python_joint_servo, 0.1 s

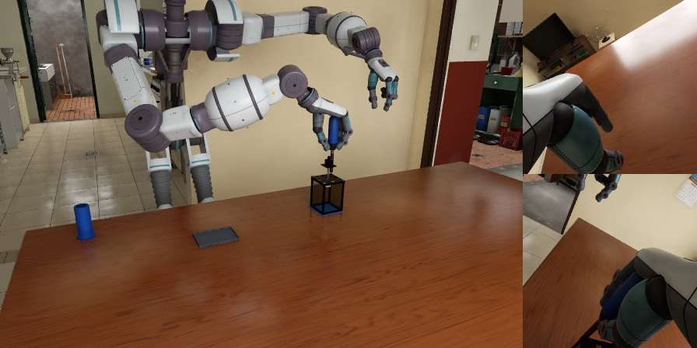R joints 71 -2 -61 88 56 -66 -10, 602 370 207, 0 16 -99, 16 97 16, 17, tips 21 37 153, 33 75 154, 9 74 155. L joints 90 111 -81 118 75 -44 27, 476 648 294, 0 0 -100, -98 -18 0, 19, tips 21 -31 153, 23 -85 155, 8 -54 93. Torso joints 503. Base. Camera 1620 -302 522, -87 36 -33, 39 92 0
right.servo_j([1.244, -0.028, -1.060, 1.527, 0.973, -1.160, -0.181])
right.gripper.move(0.017)
right.move_thumb(0.021, 0.037, 0.153)
right.move_index(0.033, 0.075, 0.154)
right.move_middle(0.009, 0.074, 0.155)
left.servo_j([1.572, 1.932, -1.409, 2.065, 1.317, -0.768, 0.467])
left.gripper.move(0.019)
left.move_thumb(0.021, -0.031, 0.153)
left.move_index(0.023, -0.085, 0.155)
left.move_middle(0.008, -0.054, 0.093)
torso.move(0.503)
base.move(0.000, 0.000, 0.000)

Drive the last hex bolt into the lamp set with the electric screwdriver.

right.servo_j([1.268, -0.017, -1.093, 1.529, 0.992, -1.134, -0.159])
right.gripper.move(0.002)
right.move_thumb(0.023, 0.058, 0.147)
right.move_index(0.031, 0.060, 0.148)
right.move_middle(0.009, 0.068, 0.152)
left.gripper.move(0.018)
left.move_thumb(0.022, -0.030, 0.153)
left.move_middle(0.008, -0.055, 0.092)
